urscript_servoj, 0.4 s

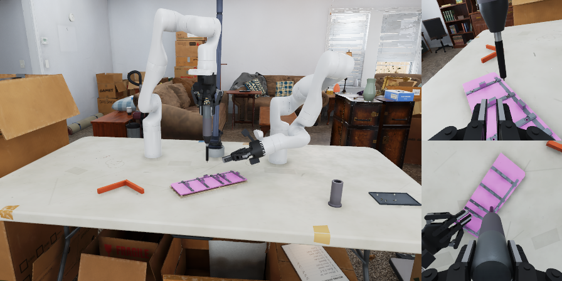R joints 56 23 15 76 -6 82 -59, 384 13 319, -1 0 -100, -30 -95 0, 37. L joints -23 61 -13 141 -99 63 -147, 383 101 117, 25 -92 -29, -96 -21 -17, 10. Camera 1583 190 542, -95 -13 -28, -13 99 0
servoj([0.9739, 0.3983, 0.2553, 1.3266, -0.0985, 1.4354, -1.0313]) # right
rq_move(144) # right
servoj([-0.4090, 1.0586, -0.2327, 2.4570, -1.7303, 1.0997, -2.5642]) # left
rq_move(225) # left

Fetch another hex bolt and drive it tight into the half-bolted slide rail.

servoj([0.9949, 0.3909, 0.2478, 1.3488, -0.0943, 1.4186, -1.0498]) # right
rq_move(255) # right
servoj([-0.4877, 0.7557, -0.1570, 2.3177, -1.4037, 1.0282, -2.6549]) # left
rq_move(227) # left
